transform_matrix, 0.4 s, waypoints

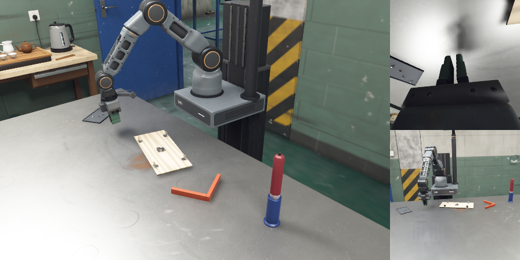R 486 -102 818, -11 2 -99, 11 99 0, 10. Base. Camera 964 1217 1477, -50 -73 -47, -82 57 -2
matrix: -0.988 0.110 -0.112 0.486 0.109 0.994 0.017 -0.102 0.113 0.005 -0.994 0.818; gripper: 0.010
base: 0.000 0.000 0.000

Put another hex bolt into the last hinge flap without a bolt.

matrix: -0.789 0.605 -0.104 0.489 0.600 0.796 0.080 -0.173 0.131 0.001 -0.991 0.813
